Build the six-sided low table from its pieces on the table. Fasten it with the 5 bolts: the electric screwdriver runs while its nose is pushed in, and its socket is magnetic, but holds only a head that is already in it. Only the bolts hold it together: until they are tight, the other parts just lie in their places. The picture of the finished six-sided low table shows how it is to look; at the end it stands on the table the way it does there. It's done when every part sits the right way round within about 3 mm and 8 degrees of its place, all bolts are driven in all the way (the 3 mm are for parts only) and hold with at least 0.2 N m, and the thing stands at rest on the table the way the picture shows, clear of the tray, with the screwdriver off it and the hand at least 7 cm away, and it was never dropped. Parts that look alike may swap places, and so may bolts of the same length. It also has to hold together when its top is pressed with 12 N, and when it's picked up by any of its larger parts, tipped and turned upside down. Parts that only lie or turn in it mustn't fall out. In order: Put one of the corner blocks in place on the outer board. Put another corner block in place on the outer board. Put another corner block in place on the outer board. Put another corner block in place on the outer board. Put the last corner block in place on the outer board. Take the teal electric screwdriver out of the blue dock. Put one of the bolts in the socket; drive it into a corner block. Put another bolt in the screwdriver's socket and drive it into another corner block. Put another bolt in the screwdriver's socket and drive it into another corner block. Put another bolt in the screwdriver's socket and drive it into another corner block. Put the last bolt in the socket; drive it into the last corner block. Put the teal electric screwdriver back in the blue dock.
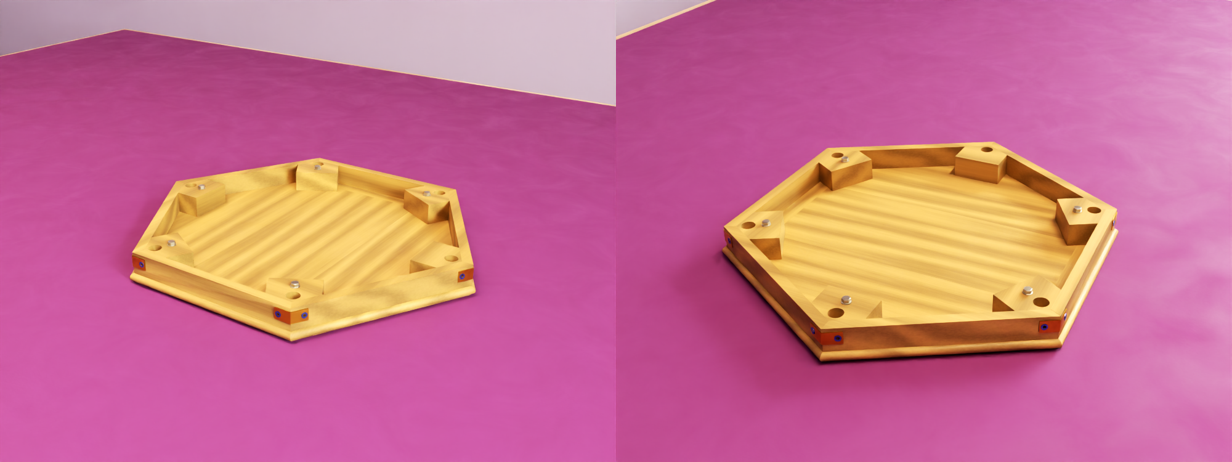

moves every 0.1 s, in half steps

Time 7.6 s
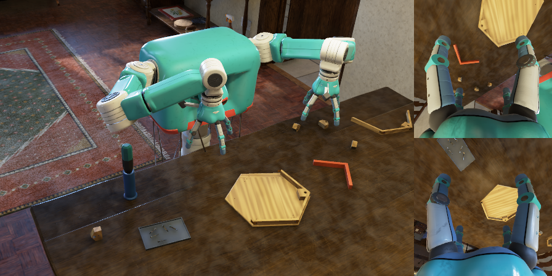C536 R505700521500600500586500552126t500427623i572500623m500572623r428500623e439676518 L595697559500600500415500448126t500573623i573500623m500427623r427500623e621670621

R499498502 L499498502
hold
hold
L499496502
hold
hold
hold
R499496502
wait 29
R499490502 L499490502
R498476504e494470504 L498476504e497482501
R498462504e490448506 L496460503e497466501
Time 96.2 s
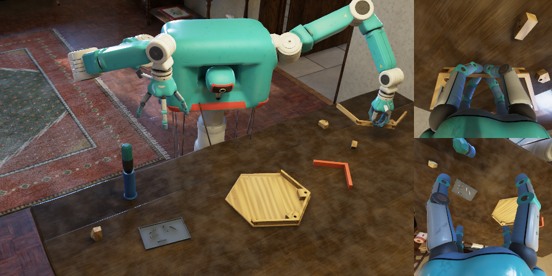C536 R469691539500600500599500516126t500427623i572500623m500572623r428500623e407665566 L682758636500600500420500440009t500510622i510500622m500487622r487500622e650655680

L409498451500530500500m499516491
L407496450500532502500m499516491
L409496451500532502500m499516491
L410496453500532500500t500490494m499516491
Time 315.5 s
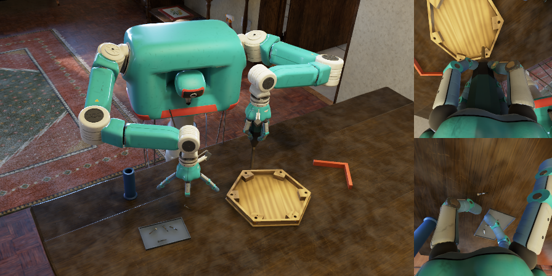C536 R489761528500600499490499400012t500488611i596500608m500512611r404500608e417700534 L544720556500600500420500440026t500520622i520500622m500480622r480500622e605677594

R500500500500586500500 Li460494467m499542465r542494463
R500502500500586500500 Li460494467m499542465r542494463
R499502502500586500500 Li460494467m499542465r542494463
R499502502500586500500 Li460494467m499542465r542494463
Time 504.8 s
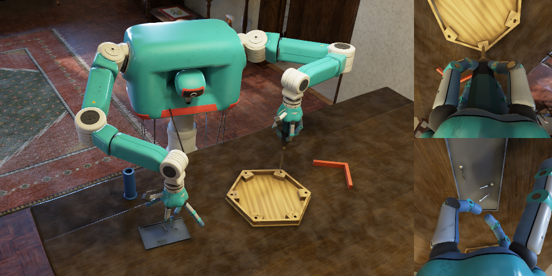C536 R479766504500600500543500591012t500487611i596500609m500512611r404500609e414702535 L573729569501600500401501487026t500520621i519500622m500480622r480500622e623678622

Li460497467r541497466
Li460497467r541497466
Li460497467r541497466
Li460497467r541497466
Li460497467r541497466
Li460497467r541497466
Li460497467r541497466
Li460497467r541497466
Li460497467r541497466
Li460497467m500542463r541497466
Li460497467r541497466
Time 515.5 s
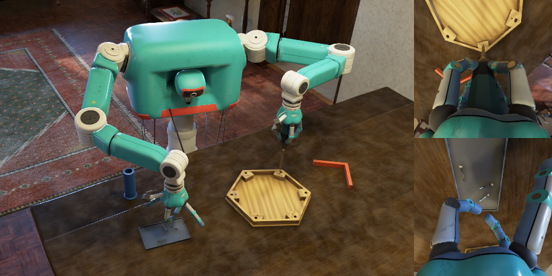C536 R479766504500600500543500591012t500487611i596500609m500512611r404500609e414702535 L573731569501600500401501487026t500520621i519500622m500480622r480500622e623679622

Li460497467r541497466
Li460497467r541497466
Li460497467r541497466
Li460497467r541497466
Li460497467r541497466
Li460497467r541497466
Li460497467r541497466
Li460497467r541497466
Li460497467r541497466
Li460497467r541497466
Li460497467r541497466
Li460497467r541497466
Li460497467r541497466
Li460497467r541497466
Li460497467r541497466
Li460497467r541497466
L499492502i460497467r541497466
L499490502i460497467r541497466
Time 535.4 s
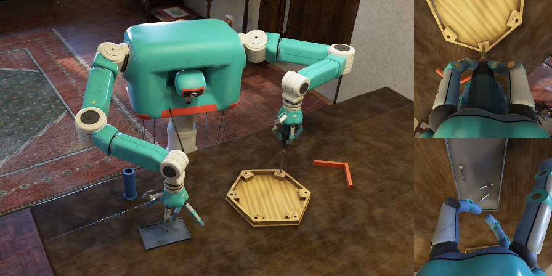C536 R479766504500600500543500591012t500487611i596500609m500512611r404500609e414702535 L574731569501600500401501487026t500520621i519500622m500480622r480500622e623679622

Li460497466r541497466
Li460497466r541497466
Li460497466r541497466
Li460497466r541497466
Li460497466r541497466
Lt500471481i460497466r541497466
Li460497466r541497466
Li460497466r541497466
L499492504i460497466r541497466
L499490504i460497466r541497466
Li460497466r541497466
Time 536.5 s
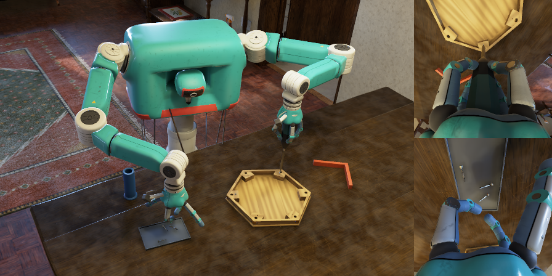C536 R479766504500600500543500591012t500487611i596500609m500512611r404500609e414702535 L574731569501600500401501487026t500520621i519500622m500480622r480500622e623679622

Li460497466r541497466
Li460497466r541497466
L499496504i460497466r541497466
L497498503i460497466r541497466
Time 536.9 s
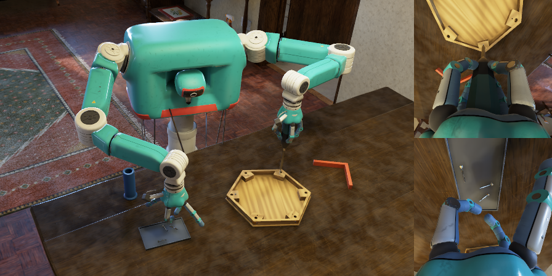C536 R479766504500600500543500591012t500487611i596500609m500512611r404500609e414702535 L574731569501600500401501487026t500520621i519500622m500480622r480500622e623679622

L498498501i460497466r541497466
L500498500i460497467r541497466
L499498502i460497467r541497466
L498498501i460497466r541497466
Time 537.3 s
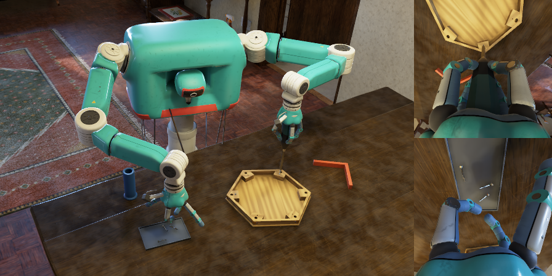C536 R479766504500600500543500591012t500487611i596500609m500512611r404500609e414702535 L574731569501600500401501487026t500520621i519500622m500480622r480500622e623680622

L498498501i460497466r541497466
L499502502i460497466r541497466
L501504502i460497466r541497466
L499504502i460497467r541497466
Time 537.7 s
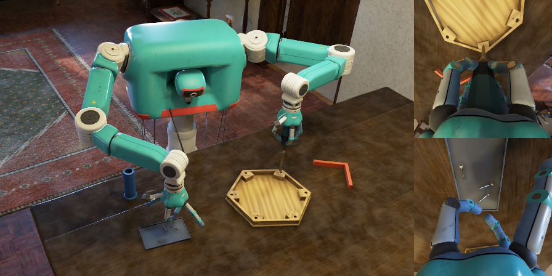C536 R479766504500600500543500591012t500487611i596500609m500512611r404500609e414702535 L574733569501600500401501487026t500520621i519500622m500480622r480500622e623680622

L498504501i460497466r541497466
L498506501i460497466r541497466
L499506504i460497466r541497466
L499504504i460497466r541497466
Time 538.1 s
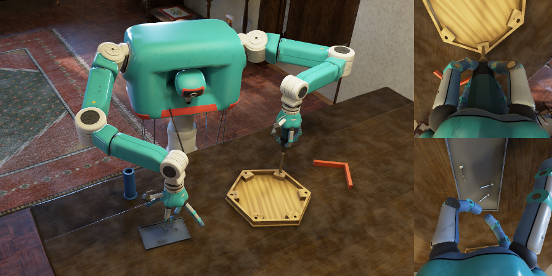C536 R479766504500600500543500591012t500487611i596500609m500512611r404500609e414702535 L574735569501600500401501487026t500520621i519500622m500480622r480500622e623681622

L499504502i460497466r541497466
Li460497467r541497466
Li460497467r541497466
Li460497466r541497466
Li460497466r541497466
Li460497466r541497466
Li460497466r541497466
Li460497466r541497466
Li460497466r541497466
Li460497466r541497466
Li460497466r541497466
Li460497466r541497466
Li460497466r541497466
Li460497466r541497466
Li460497466r541497466
Li460497466r541497466
Li460497466r541497466
Li460497466r541497466
Li460497466r541497466
Li460497466r541497466
Li460497466r541497466
Li460497466r541497466
Li460497466r541497466
Li460497466r541497466
Li460497466r541497466
Li460497466r541497466
Li460497466r541497466
Li460497466r541497466
Li460497466r541497466
Li460497466r541497466
Li460497466r541497466
Li460497466r541497466
Li460497466r541497466
Li460497466r541497466
Li460497466r541497466
Li460497466r541497466
Li460497466r541497466
Li460497466r541497466
Li460497466r541497466
Li460497466r541497466
Lt500471480i460497466r541497466
Li460497466r541497466
L499500502i460497466r541497466
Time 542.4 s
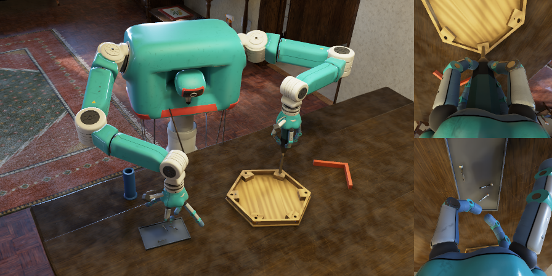C536 R479766504500600500543500591012t500487611i596500609m500512611r404500609e414702535 L574736569501600500401501487026t500520621i519500622m500480622r480500622e623682622

L499504502i460497466r541497466
L499506502i460497466r541497466
Li460497467m500541465r541497466
L501504502i460497467r541497466
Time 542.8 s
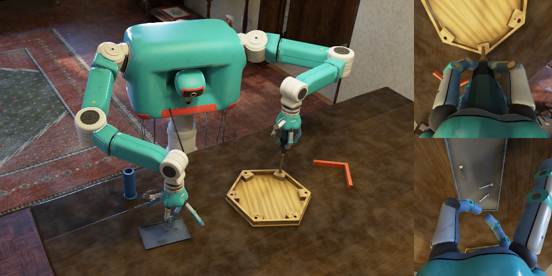C536 R479766504500600500543500591012t500487611i596500609m500512611r404500609e414702535 L574737569501600500401501487026t500520621i519500622m500480622r480500622e623682622

L501506502i460497467r541497466
L499506502i460497466r541497466
L499506502i460497466r541497466
L501508502i460497466r541497466
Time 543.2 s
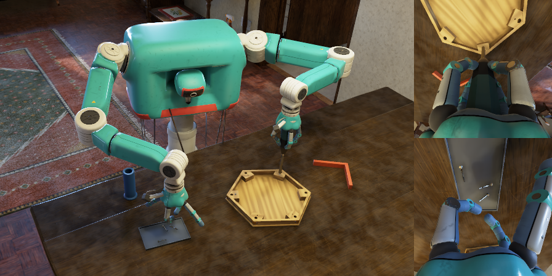C536 R479766504500600500543500591012t500487611i596500609m500512611r404500609e414702535 L574737569501600500401501487026t500520621i519500622m500480622r480500622e623682622

Li460497466r541497466
Li460497467r541497467
L499508502i460497467r541497467
Li460497467r541497466
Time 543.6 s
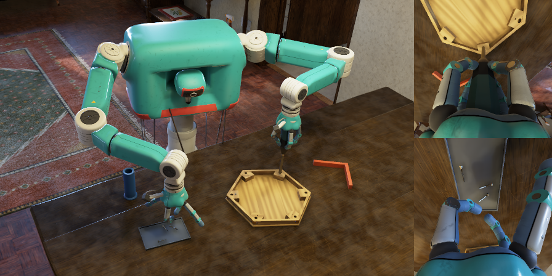C536 R479766504500600500543500591012t500487611i596500609m500512611r404500609e414702535 L574737569501600500401501487026t500520621i519500622m500480622r480500622e623683622

Li460497467r541497466
L501508502i460497467r541497466
Li460497467r541497466
Li460497467r541497467
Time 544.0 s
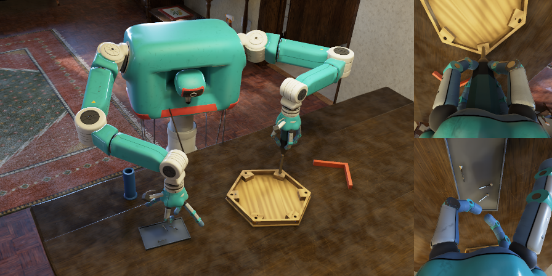C536 R479766504500600500543500591012t500487611i596500609m500512611r404500609e414702535 L574737569501600500401501487026t500520621i519500622m500480622r480500622e623683622

L501508502i460497466r541497466
Li460497467r541497466
L499508502i460497467r541497466
Li460497466r541497466
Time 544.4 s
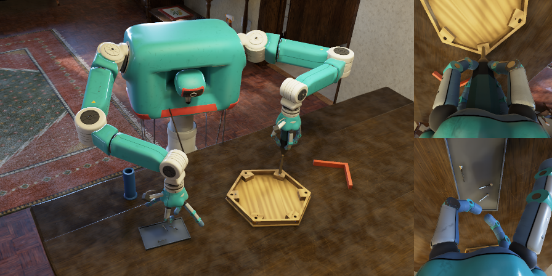C536 R479766504500600500543500591012t500487611i596500609m500512611r404500609e414702535 L574738569501600500401501487026t500520621i519500622m500480622r480500622e623683622

L501510502i460497466r541497466
L501508502i460497466r541497466
L501508502500500500500i460497466r541497466
Li460497467r541497466
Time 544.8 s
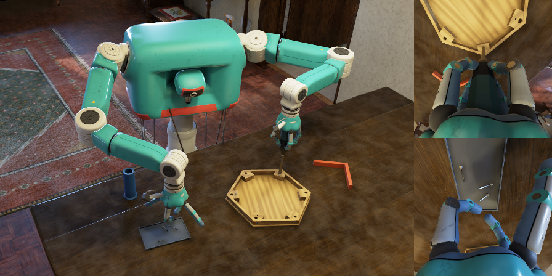C536 R479766504500600499543500591012t500487611i596500609m500512611r404500609e414702535 L574738569501600500401501487026t500520621i519500622m500480622r480500622e623683622

Li460497467r541497467
Li460497467r541497467
L501510502i460497466r541497466
Li460497467r541497466
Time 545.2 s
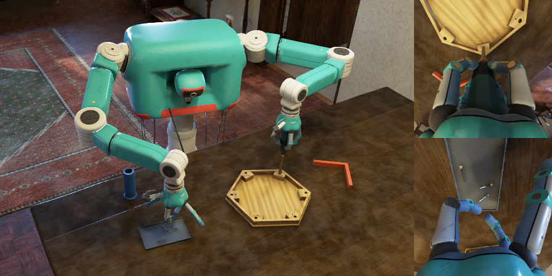C536 R479766504500600499543500591012t500487611i596500609m500512611r404500609e414702535 L574738569501600500401501487026t500520621i519500622m500480622r480500622e623683622

Li460497466r541497466
L501508502i460497466r541497466
Li460497466r541497466
Li460497466r541497466
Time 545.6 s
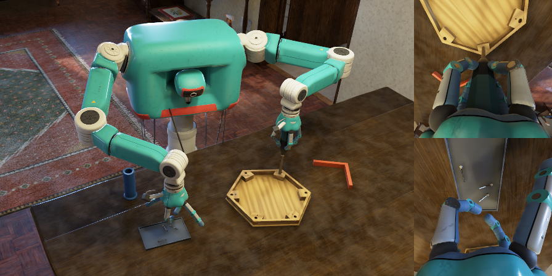C536 R479766504500600500543500591012t500487611i596500609m500512611r404500609e414702535 L574738569501600500401501487026t500520621i519500622m500480622r480500622e623683622

L499508502i460497466r541497466
Li460497466r541497466
L501508502i460497466r541497466
L501510502i460497466r541497466
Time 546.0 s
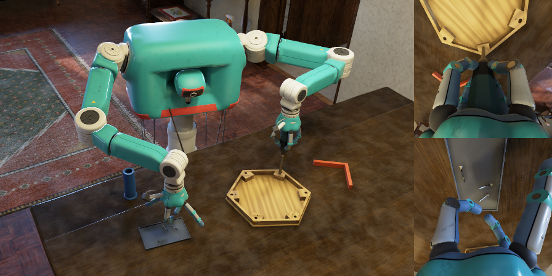C536 R479766504500600500543500591012t500487611i596500609m500512611r404500609e414702535 L574738569501600500401501487026t500520621i519500622m500480622r480500622e623683622

Li460497466r541497466
L501508502i460497466r541497466
Li460497466r541497466
Li460497466r541497466
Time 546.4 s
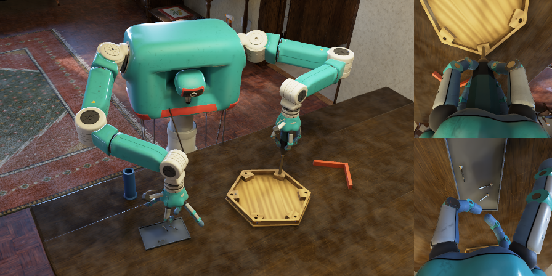C536 R479766504500600499543500591012t500487611i596500609m500512611r404500609e414702535 L574738569501600500401501487026t500520621i519500622m500480622r480500622e623683622

Li460497466r541497466
L499508502i460497466r541497466
Li460497466r541497466
L501510502i460497466r541497466
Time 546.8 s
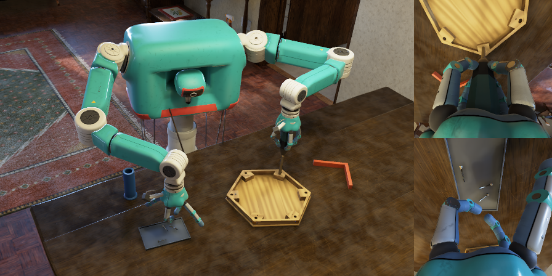C536 R479766504500600499543500591012t500487611i596500609m500512611r404500609e414702535 L574738569501600500401501487026t500520621i519500622m500480622r480500622e623683622

L501508502i460497466r541497466
Li460497466r541497466
L501508502i460497466r541497466
Li460497466r541497466
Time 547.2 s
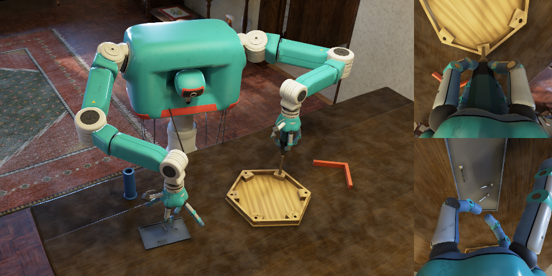C536 R479766504500600500543500591012t500487611i596500609m500512611r404500609e414702535 L574739569501600500401501487026t500520621i519500622m500480622r480500622e623683622

Li460497466r541497466
L501510502i460497466r541497466
Li460497466r541497466
L501508502i460497466r541497466
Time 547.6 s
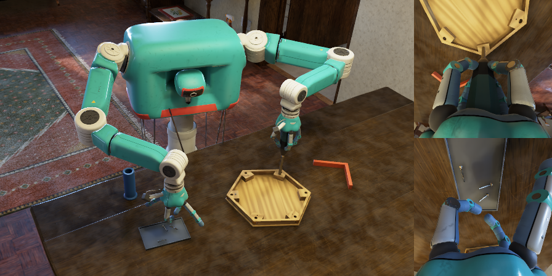C536 R479766504500600499543500591012t500487611i596500609m500512611r404500609e414702535 L574739569501600500401501486026t500520621i519500622m500480622r480500622e623683622

Li460497466r541497466
Li460497466r541497466
Li460497466r541497466
Li460497466r541497466
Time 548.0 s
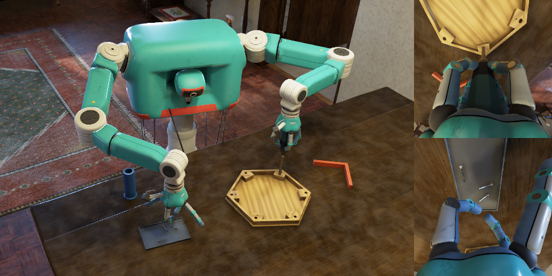C536 R479766504500600499543500591012t500487611i596500609m500512611r404500609e414702535 L574739569501600500401501487026t500520621i519500622m500480622r480500622e623683622

L501510502i460497466r541497466
Li460497466r541497466
Li460497466r541497466
Li460497466r541497466
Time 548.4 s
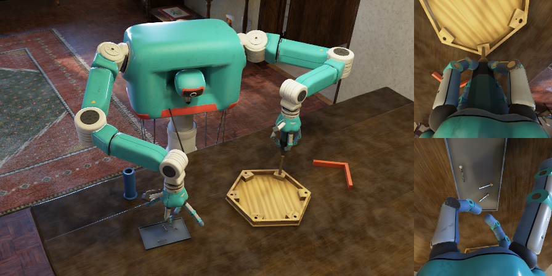C536 R479766504500600499543500591012t500487611i596500609m500512611r404500609e414702535 L574739569501600500401501487026t500520621i519500622m500480622r480500622e623683622

Li460497466r541497466
Li460497466r541497466
Li460497466r541497466
Li460497466r541497466
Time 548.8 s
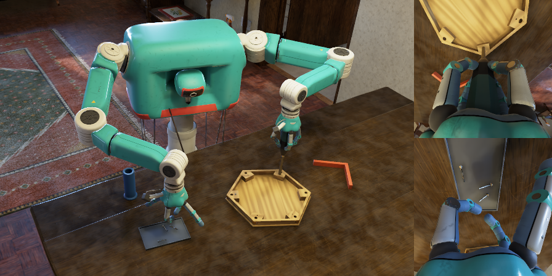C536 R479766504500600499543500591012t500487611i596500609m500512611r404500609e414702535 L574739569501600500401501487026t500520621i519500622m500480622r480500622e623683622

Li460497466r541497466
Li460497466r541497466
Li460497466r541497466
Li460497466r541497466
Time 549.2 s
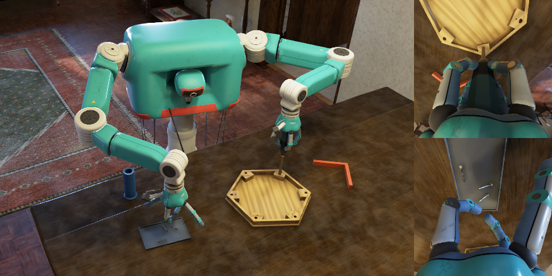C536 R479766504500600499543500591012t500487611i596500609m500512611r404500609e414702535 L574739569501600500401501487026t500520621i519500622m500480622r480500622e623683622

Li460497466r541497466
Li460497466r541497466
Li460497466r541497466
Li460497466r541497466
Li460497466r541497466
Li460497466r541497466
Li460497466r541497466
Li460497466r541497466
Li460497466r541497466
Li460497466r541497466
Li460497466r541497466
Li460497466r541497466
Li460497466r541497466
Li460497466r541497466
Li460497466r541497466
Li460497466r541497466
Li460497466r541497466
Li460497466r541497466
Li460497466r541497466
Li460497466r541497466
Li460497466r541497466
Li460497466r541497466
Li460497466r541497466
Li460497466r541497466
Li460497466r541497466
Li460497466r541497466
Li460497466r541497466
Li460497466r541497466
Li460497466r541497466
Li460497466r541497466
Li460497466r541497466
Li460497466r541497466
Li460497466r541497466
Li460497466r541497466
Li460497466r541497466
Li460497466r541497466
Li460497466r541497466
Li460497466r541497466
Li460497466r541497466
Li460497466r541497466
Li460497466r541497466
Li460497466r541497466
Li460497466r541497466
Li460497466r541497466
Li460497466r541497466
Li460497466r541497466
Li460497466r541497466
Li460497466r541497466
Li460497466r541497466
Li460497466r541497466
Li460497466r541497466
Li460497466r541497466
Li460497466r541497466
Li460497466r541497466
Li460497466r541497466
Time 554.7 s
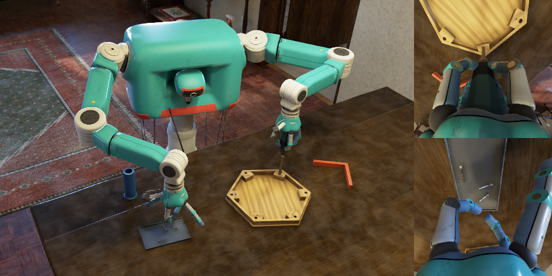C536 R479766504500600499543500591012t500487611i596500609m500512611r404500609e414702535 L574739569501600500401501487026t500520621i519500622m500480622r480500622e623683622

Li460497466r541497466
Li460497466r541497466
R502512501500502500500 L499506502i460497466r541497466
R502536501500508500500 L499500502i460497466r541497466
R502546501500510500500 L513498506497500510500i460497466r541497466
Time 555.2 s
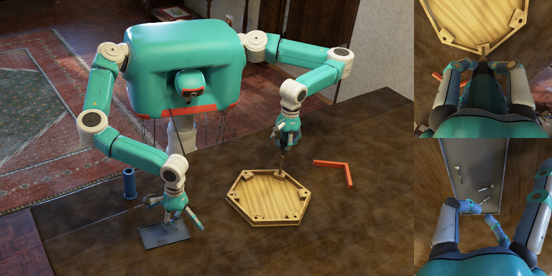C536 R479771504500600500546500589012t500487611i596500609m500512611r404500609e415704535 L574738569500600500401500487026t500520621i519500622m500480622r480500622e623683622

R502540501500508500500 L532498513493500525500i460497466r541497466
R501530502500506500500 L545502517490500533500i460497466r541497466
R501522502500506500500 L547506518490500535500i460497466r541497466
R500516500 L545512515489500536500i460497466r541497466
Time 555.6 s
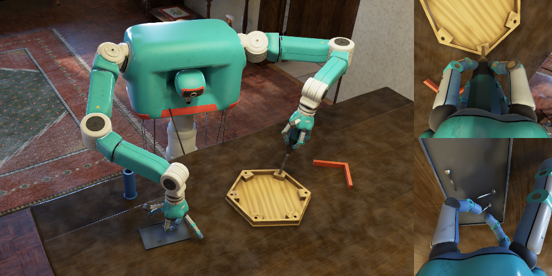C536 R479778504500600500550500587012t500487611i596500609m500512611r404500609e417708537 L582739572476597493404475487026t500520621i519500622m500480622r480500622e627681638

L545514515489500536500i460497466r541497466
L536508513493500525500i460497466r541497466
L517500505497500512500i460497466r541497466
R498498499 L506490502i460497467r541497466
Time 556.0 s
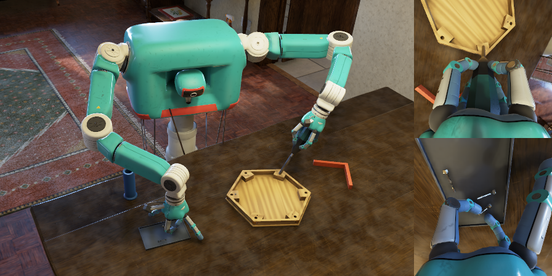C536 R480779504500600500550500587012t500487611i596500609m500512611r404500609e417709537 L588740573461591489409460489026t500520621i519500622m500480622r480500622e628679648

L503480503i460497467r541497466
L503464503500498500500i460497466r541497466
L500448500502496501500i460497466r541497466
L475450486505490506500i460497466r541497466
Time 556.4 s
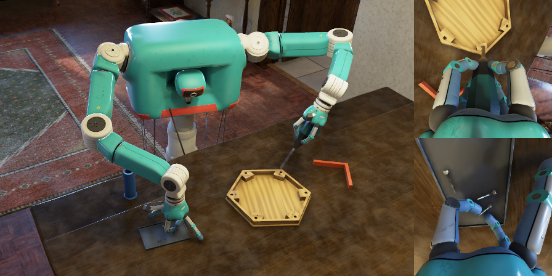C536 R480779504500600500550500587012t500487611i596500609m500512611r404500609e417709537 L588733573461591489410459486026t500520621i519500622m500480622r480500622e628676649

L439466474509482513500i460497466r541497466
L415480465512476516500i460497466r541497466
L409486461514476517500i460497466r541497466
L409486461514476517500i460497466r541497466e489524432
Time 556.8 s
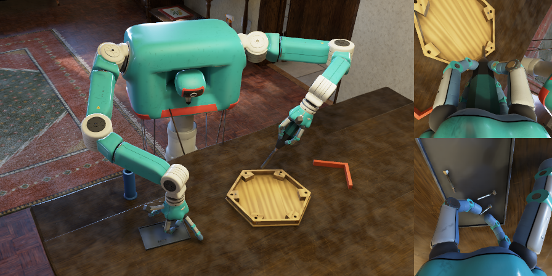C536 R480779504500600500550500587012t500487611i596500609m500512611r404500609e417709537 L570730565452587490419451467026t500520621i519500622m500480622r480500622e627681638

Re498500499 L413486462512474516500i460497466r541497466
L411488461512474516500i460497466r541497466e482520434
L409494463512476516500i460497466r541497466
L409486457510476515500i460497466r541497466
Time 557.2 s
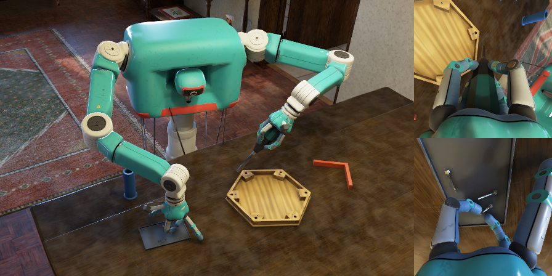C536 R480779503500600500550500587011t500488611i596500609m500512611r404500609e418708537 L552728557445583488431447450026t500520621i519500622m500480622r480500622e623686623

L409492461512476516500i460497466r541497466
L408488458512476516500i460497466r541497466
L409486457512474516500i460497466r541497466
L414486460512476516500i460497466r541497466
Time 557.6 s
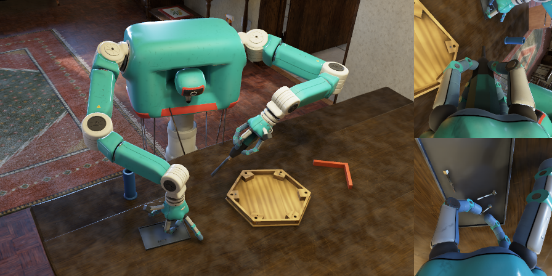C536 R480779504500600500550500587011t500488611i596500609m500512611r404500609e418708537 L529726546437576485451446432026t500520621i519500622m500480622r480500622e615691607

L425488465511478514500i460497466r541497466
L437490473507482510500i460497466r541497466e469502457
L449492483505486510500i460497466r541497466
L469494491504492507500i460497466r541497466
